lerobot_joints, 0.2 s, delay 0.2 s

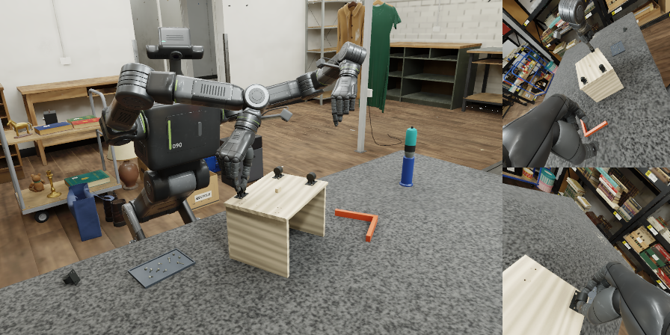R joints 132 5 -117 74 -83 101 -54, 573 -83 213, 1 -1 -100, 36 -93 1, 3, tips 15 35 124, 16 60 125, 7 45 63, -10 43 56, -22 42 51. L joints 125 70 -88 86 121 -87 -38, 479 368 285, 0 0 -100, -50 87 0, 22, tips 15 -21 124, 15 -72 126, 7 -44 74, -10 -40 66, -22 -39 59. Torso joints 179. Base. Camera 1332 -568 600, -77 53 -35, 58 81 -4
{"right_j1.pos": 131.5, "right_j2.pos": 5.1, "right_j3.pos": -117.5, "right_j4.pos": 73.9, "right_j5.pos": -82.5, "right_j6.pos": 101.3, "right_j7.pos": -53.9, "right_grip.pos": 3, "right_thumb_x.pos": 15.4, "right_thumb_y.pos": 34.8, "right_thumb_z.pos": 124.0, "right_index_x.pos": 16.1, "right_index_y.pos": 59.6, "right_index_z.pos": 124.9, "right_middle_x.pos": 6.6, "right_middle_y.pos": 45.1, "right_middle_z.pos": 62.8, "right_ring_x.pos": -10.0, "right_ring_y.pos": 43.1, "right_ring_z.pos": 55.9, "right_little_x.pos": -21.8, "right_little_y.pos": 41.7, "right_little_z.pos": 50.8, "left_j1.pos": 125.1, "left_j2.pos": 70.4, "left_j3.pos": -88.3, "left_j4.pos": 86.0, "left_j5.pos": 121.1, "left_j6.pos": -87.4, "left_j7.pos": -37.6, "left_grip.pos": 22, "left_thumb_x.pos": 15.1, "left_thumb_y.pos": -21.3, "left_thumb_z.pos": 124.3, "left_index_x.pos": 14.9, "left_index_y.pos": -72.1, "left_index_z.pos": 125.7, "left_middle_x.pos": 6.7, "left_middle_y.pos": -43.6, "left_middle_z.pos": 73.6, "left_ring_x.pos": -9.7, "left_ring_y.pos": -40.5, "left_ring_z.pos": 66.2, "left_little_x.pos": -21.5, "left_little_y.pos": -39.1, "left_little_z.pos": 59.1, "t1.pos": 179.0, "forward.pos": 0.0, "left.pos": 0.0, "turn_left.pos": 0.0}

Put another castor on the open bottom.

{"right_j1.pos": 130.4, "right_j2.pos": 4.0, "right_j3.pos": -118.0, "right_j4.pos": 72.8, "right_j5.pos": -83.0, "right_j6.pos": 101.1, "right_j7.pos": -53.2, "right_grip.pos": 0, "right_thumb_x.pos": 17.1, "right_thumb_y.pos": 48.0, "right_thumb_z.pos": 119.9, "right_index_x.pos": 17.7, "right_index_y.pos": 46.9, "right_index_z.pos": 120.3, "right_middle_x.pos": 6.6, "right_middle_y.pos": 45.1, "right_middle_z.pos": 62.7, "right_ring_x.pos": -10.2, "right_ring_y.pos": 42.8, "right_ring_z.pos": 55.8, "right_little_x.pos": -21.4, "right_little_y.pos": 41.7, "right_little_z.pos": 50.7, "left_j1.pos": 125.1, "left_j2.pos": 70.4, "left_j3.pos": -88.3, "left_j4.pos": 86.0, "left_j5.pos": 121.1, "left_j6.pos": -87.4, "left_j7.pos": -37.5, "left_grip.pos": 23, "left_thumb_x.pos": 15.2, "left_thumb_y.pos": -21.1, "left_thumb_z.pos": 124.3, "left_index_x.pos": 14.7, "left_index_y.pos": -72.0, "left_index_z.pos": 125.7, "left_middle_x.pos": 6.6, "left_middle_y.pos": -43.7, "left_middle_z.pos": 73.8, "left_ring_x.pos": -9.7, "left_ring_y.pos": -40.5, "left_ring_z.pos": 66.2, "left_little_x.pos": -21.5, "left_little_y.pos": -39.5, "left_little_z.pos": 58.7, "t1.pos": 179.0, "forward.pos": 0.1, "left.pos": 0.1, "turn_left.pos": 0.0}
